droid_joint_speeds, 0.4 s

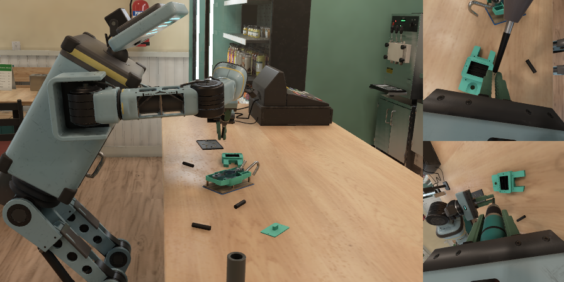R joints 124 3 -84 77 -77 58 -109, 516 181 221, 0 64 -77, 1 -77 -64, 37. L joints 77 58 -40 96 102 -85 118, 513 295 99, 1 -61 -80, -100 -1 0, 9. Torso joints 357. Base. Camera 293 -1575 578, 9 96 -26, 100 -9 2

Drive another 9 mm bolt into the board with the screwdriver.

[0.00, 0.00, 0.00, 0.00, 0.00, 0.00, 0.00, 1.00, 0.00, 0.01, 0.01, 0.01, 0.01, -0.01, 0.00, 0.92, 0.000, 0.000, 0.000, 0.000]
